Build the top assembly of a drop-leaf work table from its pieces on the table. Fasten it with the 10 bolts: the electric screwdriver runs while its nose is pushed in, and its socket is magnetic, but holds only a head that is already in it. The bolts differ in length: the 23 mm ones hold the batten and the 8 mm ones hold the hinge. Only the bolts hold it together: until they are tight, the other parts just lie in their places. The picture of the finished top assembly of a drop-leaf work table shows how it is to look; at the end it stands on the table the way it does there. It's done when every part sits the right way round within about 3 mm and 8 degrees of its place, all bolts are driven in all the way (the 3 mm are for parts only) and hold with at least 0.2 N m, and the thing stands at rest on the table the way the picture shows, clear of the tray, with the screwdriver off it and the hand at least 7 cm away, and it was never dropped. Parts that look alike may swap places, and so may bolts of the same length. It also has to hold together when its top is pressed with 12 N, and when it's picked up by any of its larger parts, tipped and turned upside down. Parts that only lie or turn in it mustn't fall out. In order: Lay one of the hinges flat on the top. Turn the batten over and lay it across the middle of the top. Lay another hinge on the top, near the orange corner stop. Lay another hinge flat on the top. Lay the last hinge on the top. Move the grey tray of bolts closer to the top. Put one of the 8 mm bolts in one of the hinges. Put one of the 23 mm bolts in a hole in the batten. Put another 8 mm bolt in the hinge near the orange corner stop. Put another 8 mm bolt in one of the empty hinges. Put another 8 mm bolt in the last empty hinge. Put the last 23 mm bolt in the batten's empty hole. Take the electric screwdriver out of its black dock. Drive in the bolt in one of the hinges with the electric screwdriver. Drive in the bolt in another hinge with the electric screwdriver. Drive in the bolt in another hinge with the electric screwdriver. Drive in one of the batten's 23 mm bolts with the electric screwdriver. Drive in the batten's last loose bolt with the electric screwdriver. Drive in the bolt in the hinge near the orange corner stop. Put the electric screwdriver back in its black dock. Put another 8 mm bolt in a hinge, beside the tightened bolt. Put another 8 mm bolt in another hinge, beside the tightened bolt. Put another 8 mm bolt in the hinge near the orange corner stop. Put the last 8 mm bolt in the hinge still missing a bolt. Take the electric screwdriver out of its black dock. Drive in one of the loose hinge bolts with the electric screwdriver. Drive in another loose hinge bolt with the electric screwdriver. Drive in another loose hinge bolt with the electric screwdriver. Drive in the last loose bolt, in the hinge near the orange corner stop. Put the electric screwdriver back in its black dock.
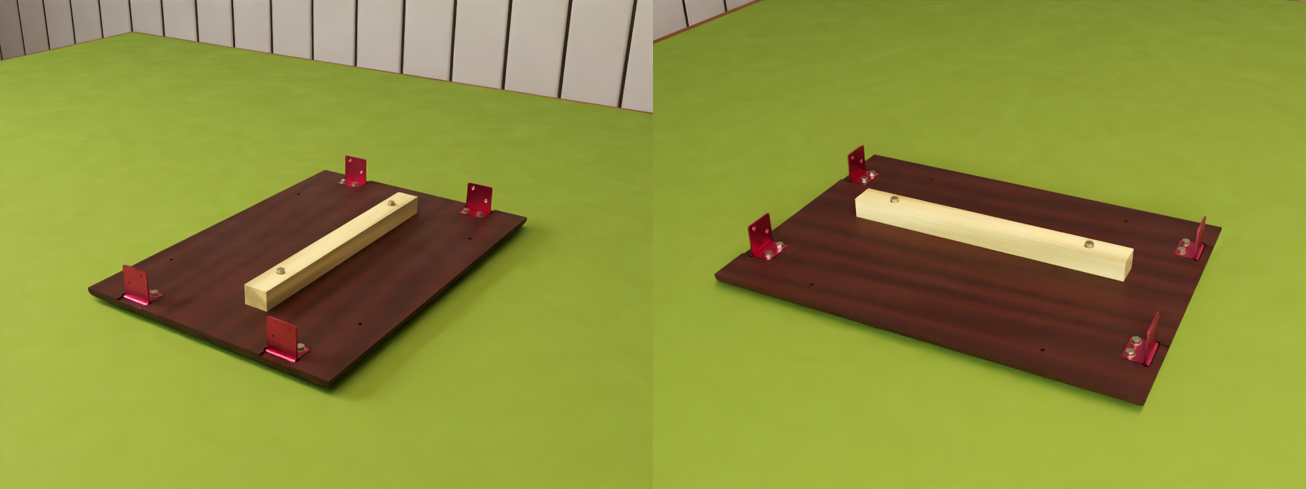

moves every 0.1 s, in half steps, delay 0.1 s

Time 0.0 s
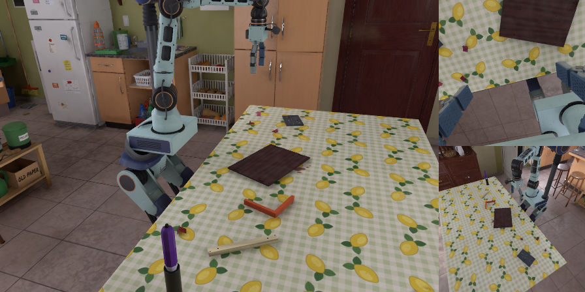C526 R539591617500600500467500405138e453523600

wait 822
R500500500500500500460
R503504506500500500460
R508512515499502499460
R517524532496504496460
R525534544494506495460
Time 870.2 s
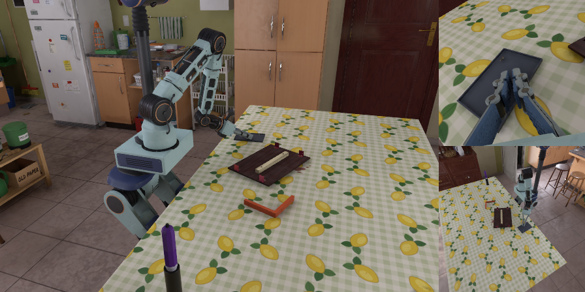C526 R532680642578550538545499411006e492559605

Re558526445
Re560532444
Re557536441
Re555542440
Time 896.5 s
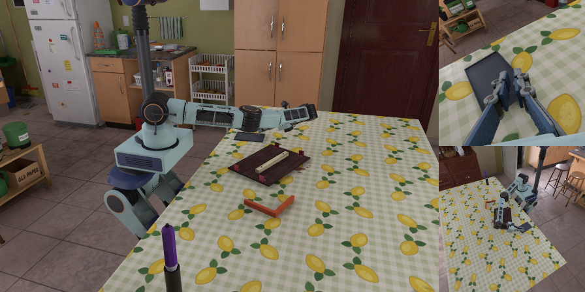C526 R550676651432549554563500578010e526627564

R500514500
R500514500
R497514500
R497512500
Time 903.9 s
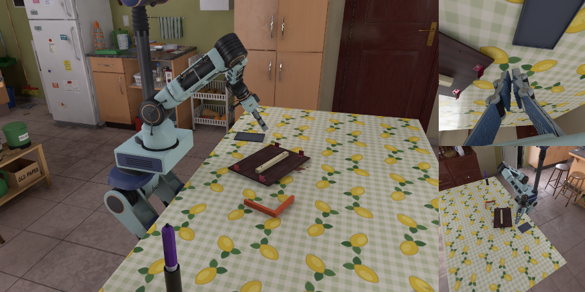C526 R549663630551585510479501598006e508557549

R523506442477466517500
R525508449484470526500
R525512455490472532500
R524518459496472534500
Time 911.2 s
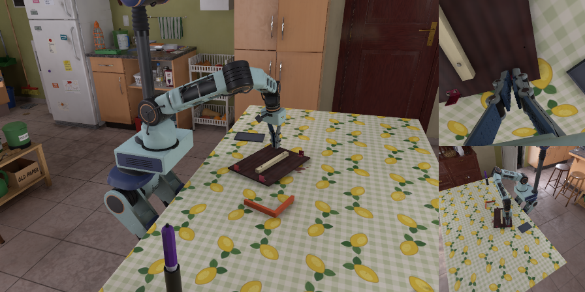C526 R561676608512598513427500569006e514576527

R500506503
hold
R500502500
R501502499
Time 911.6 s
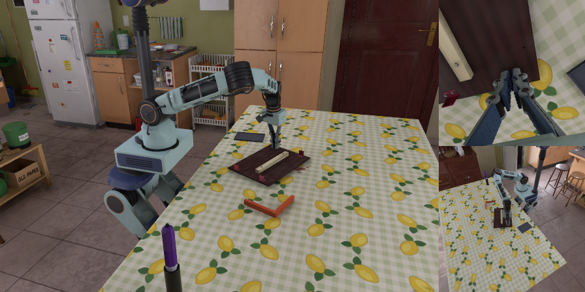C526 R561677609510599512427499569006e515576529

hold
R500502500
hold
R499502499
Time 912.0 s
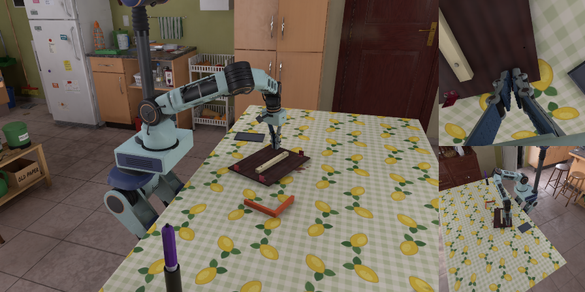C526 R561677609510599512427499569006e515577529

hold
R500502500
hold
R499502501
hold
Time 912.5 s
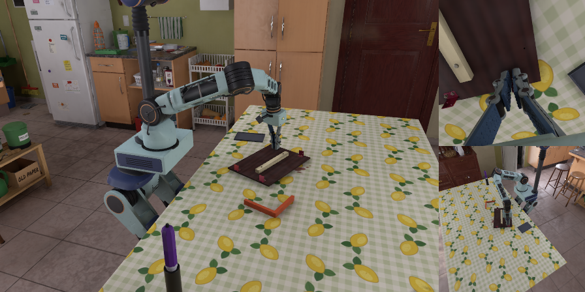C526 R561678608510599512427499569006e515577528

R500502500
R500502500
hold
hold
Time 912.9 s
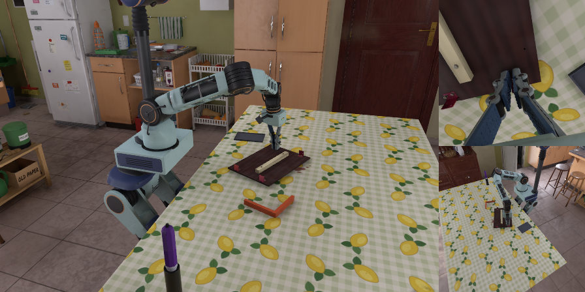C526 R561678608510599512427499569006e515577529

hold
Re485450535
hold
hold
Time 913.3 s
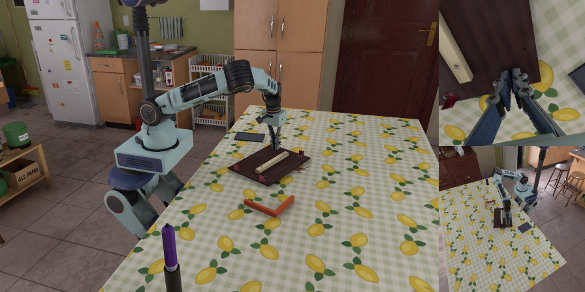C526 R561678608510599512427499568006e514573531

hold
hold
hold
hold
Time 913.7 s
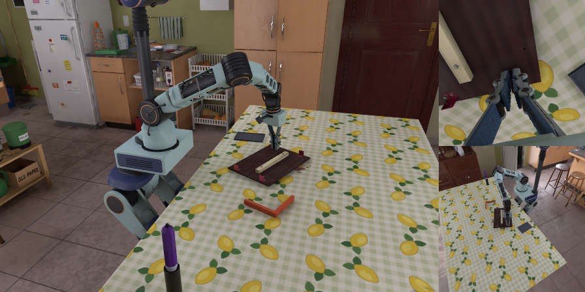C526 R561678608510599512427499569006e513570533

hold
hold
hold
hold
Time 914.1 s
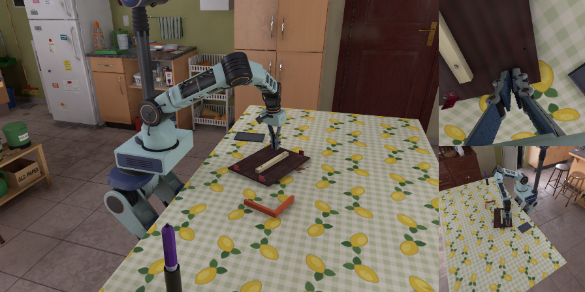C526 R561678608510599512427499569006e513570533

hold
hold
hold
hold
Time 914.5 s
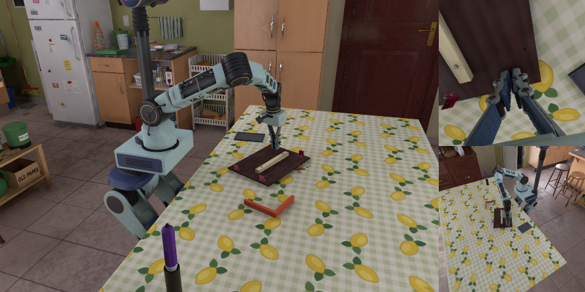C526 R561678608510599512427499569006e513570533

hold
hold
hold
hold
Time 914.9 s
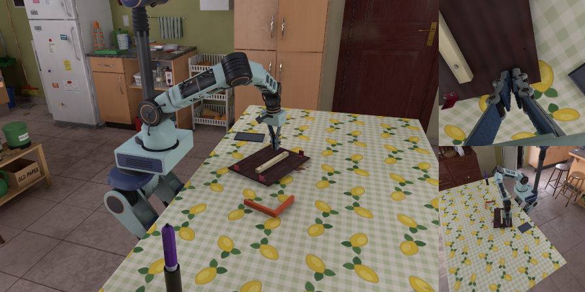C526 R561678608510599512427499569006e513570533

hold
hold
hold
hold
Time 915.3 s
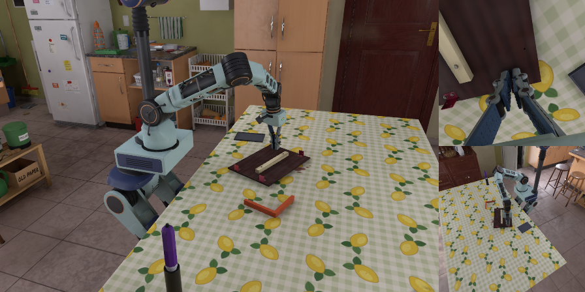C526 R561678608510599512427499569006e513570533

hold
hold
hold
hold
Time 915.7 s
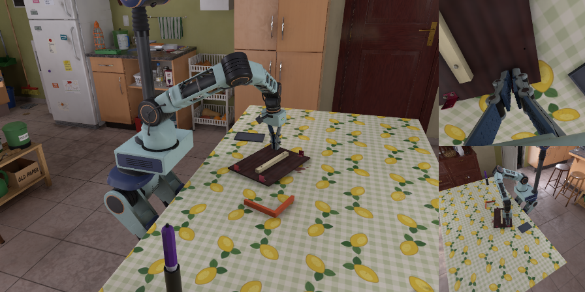C526 R561678608510599512427499569006e513570533

hold
hold
hold
hold
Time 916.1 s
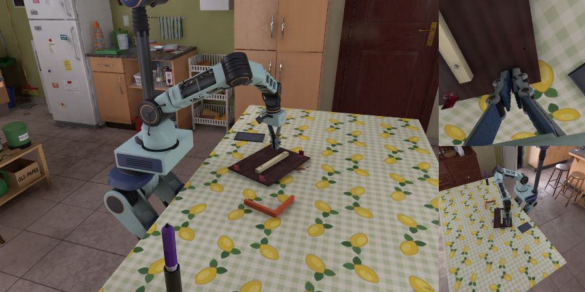C526 R561678608510599512427499569006e513570533

hold
hold
hold
hold
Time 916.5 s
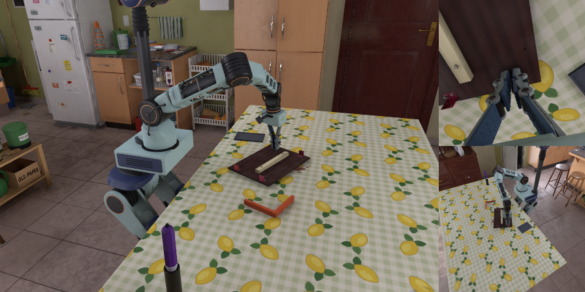C526 R561678608510599512427499569006e513570533

hold
hold
hold
hold
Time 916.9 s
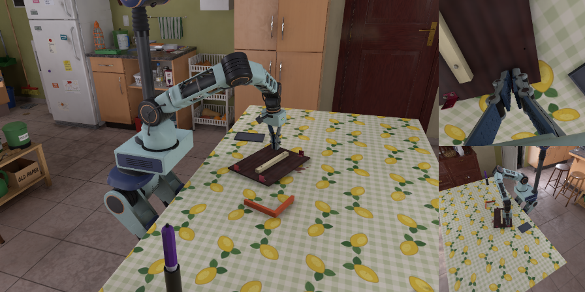C526 R561678608510599512427499569006e513570533

hold
hold
hold
hold
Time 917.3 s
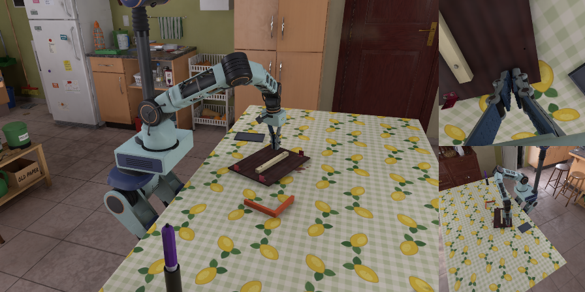C526 R561678608510599512427499569006e513570533

hold
hold
hold
hold
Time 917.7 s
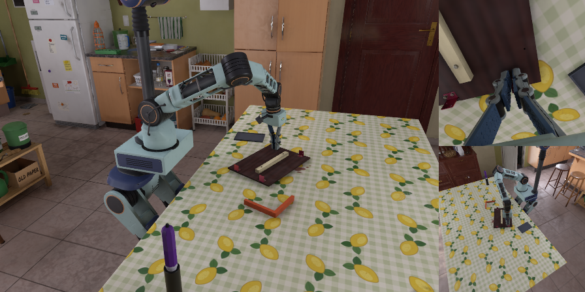C526 R561678608510599512427499569006e513570533

hold
hold
hold
hold
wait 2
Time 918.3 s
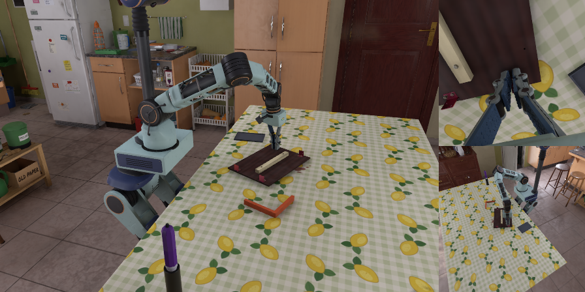C526 R561678608510599512427499569006e513570533

hold
hold
hold
hold
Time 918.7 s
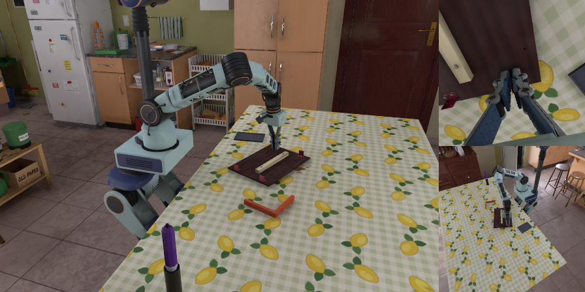C526 R561678608510599512427499569006e513570533

hold
hold
hold
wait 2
R500500500500500500514
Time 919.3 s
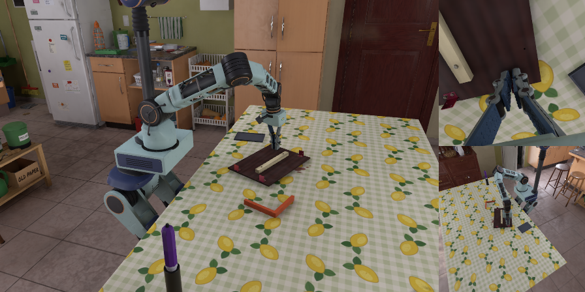C526 R561678608510599512427499569006e513570533

R500500500500500500504
hold
hold
R500498500
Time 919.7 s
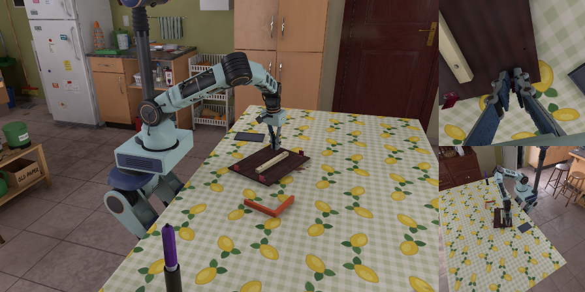C526 R561678608510599512427499569010e513570533

R500488500
R497470497500500500540
R494450489501504501540
R486436477500510503540
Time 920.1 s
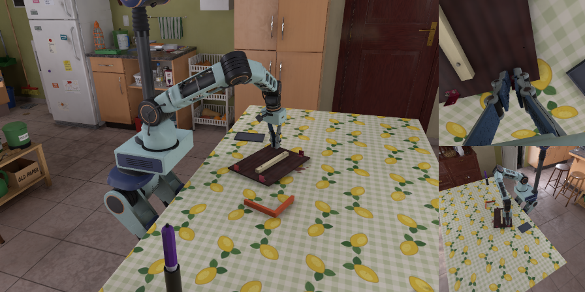C526 R561675608510599512427499569011e512569532

R480430454500516503532
R472434436502522504500
R465440422502526504500
R462450417502528504500
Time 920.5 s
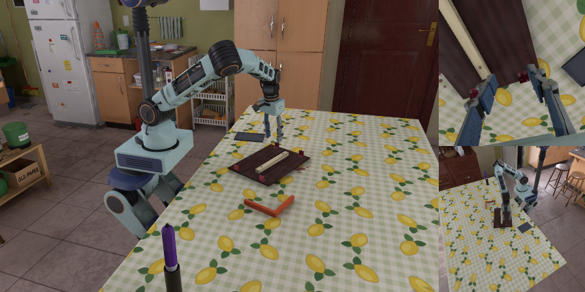C526 R557662601510599511434498575056e502559525

R461458415502528507500
R462462411502530507500
R462464411502532507500e422470455
R461466410502536507500
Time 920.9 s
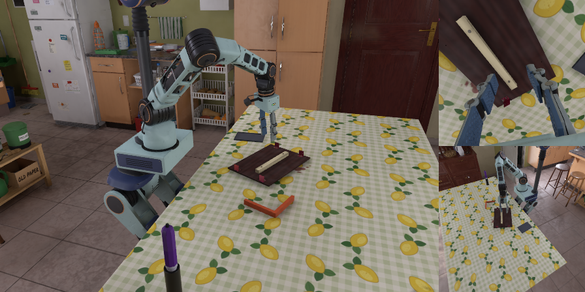C526 R548651581509599511454495588055e484549515

R461470407502536507500
R461472410502536507500
R461472410502538507500
R462474408500540506500
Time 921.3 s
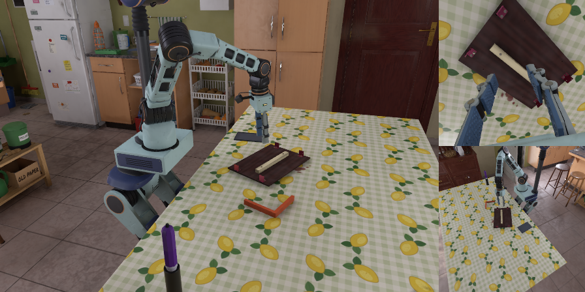C526 R539644561508599511479491597055e465543508

R462476408500540506500
R462476411502540507500
R462476411502542507500
R461478407499542507500
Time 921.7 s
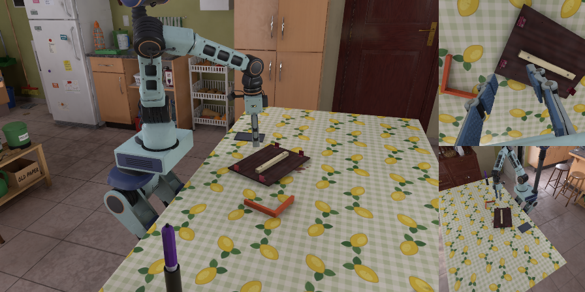C526 R530638542508599510510489599055e447539506

R461480410499542507500
R462480411500542506500
R462480411500544506500
R459480408500544506500
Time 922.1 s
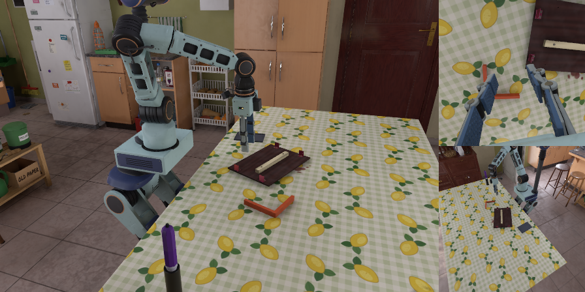C526 R521633522507599508541490590055e433538507

R461480407500544506500
R461482407500544506500
R461482407497544506500e473502503
R461482410497542506500e473514488
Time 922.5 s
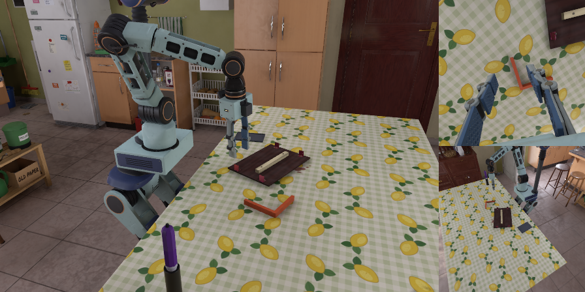C526 R513629502506600508569490571055e424537510

R458484410499542504500
R459486408499542504500
R461484410499542504500
R462484408499542504500
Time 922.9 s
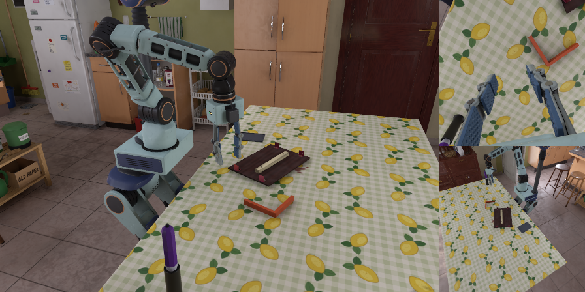C526 R504625482505600506589493546055e419539508

R461484407499542504500
R462486405497540503500
R461486407497538503500e503512479
R461486407497536503500
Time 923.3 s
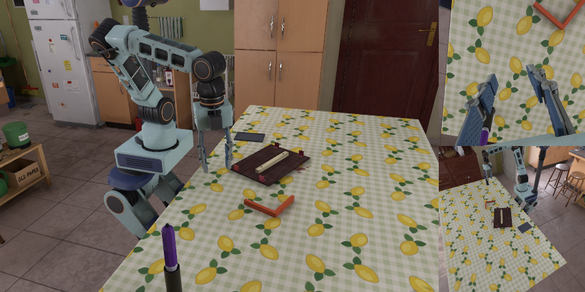C526 R495621462504600505599495516055e419540507

R458488407497536503500
R458488407497536503500
R461490407497534503500
R462492405497532503500
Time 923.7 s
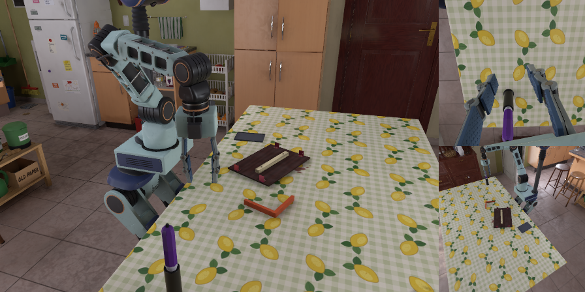C526 R486618441503600503599497488055e421545501

R459492406497528503500
R459492406497526503500
R459494406497526503500
R463496410496522502500
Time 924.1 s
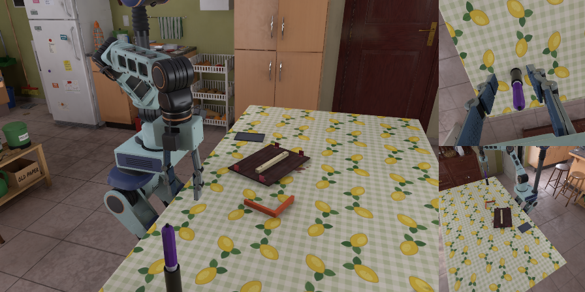C526 R477616421502600502594499466055e426552491

R470500423497518500500
R478506444497512500500
R489512468497506503500
R495510485
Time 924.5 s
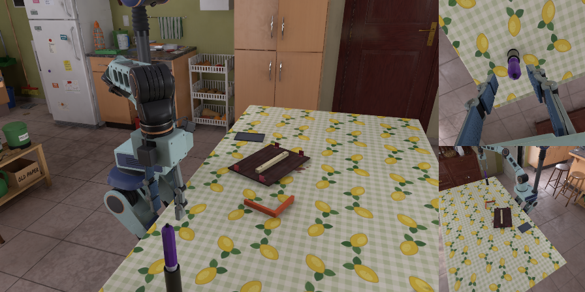C526 R470616404502600501588499453055e433563482

hold
R500502500499500499500
hold
hold
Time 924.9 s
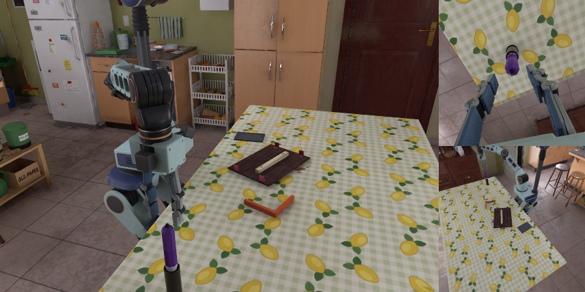C526 R469618402501600501588499452055e434564482

hold
hold
hold
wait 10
R500508500499500501495
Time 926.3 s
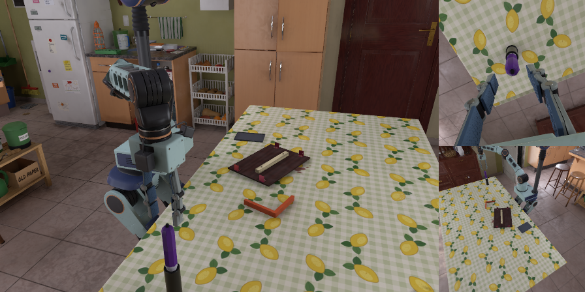C526 R469618402501600500588499452055e434564482

R504528501
R504548501499500504492
R501564499
R499572499e474516493
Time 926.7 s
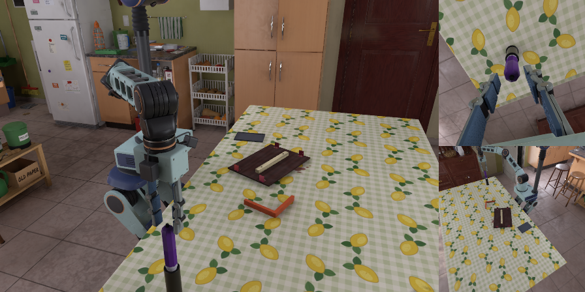C526 R470625403499600500588501452046e432564482

R496576499
R499570499
R500560500
R500546500
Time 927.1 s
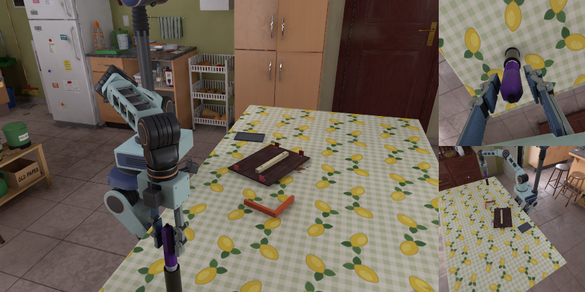C526 R469640402499600500588501452046e428568480

R500530500
R500520500
hold
hold
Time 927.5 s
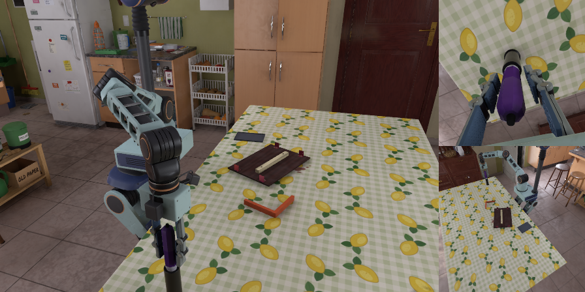C526 R469648402499600500588501452046e427570479

hold
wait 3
R500500500499500499460
R500500500500500500460
R500500500500500500460
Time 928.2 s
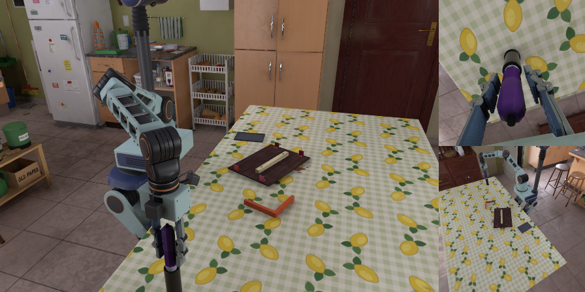C526 R469647402499600499588500452042e426570479

R500500500500500500490
R500500500500500500490
R500500500500500500490
hold
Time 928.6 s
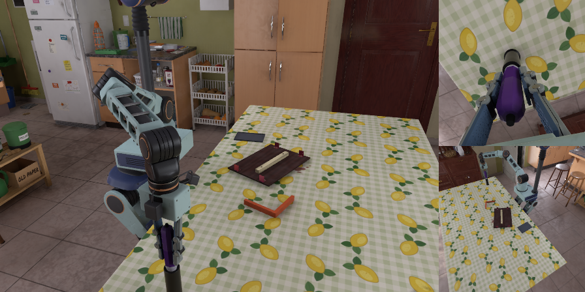C526 R469647402499600499588500452029e426570479

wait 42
R500494500
R500484500
R501462501
R501440501
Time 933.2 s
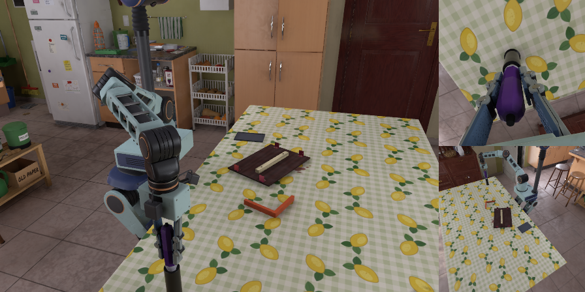C526 R469646402499600499588500452029e426569479

R501426501
R501422501
R501422501
R503422500
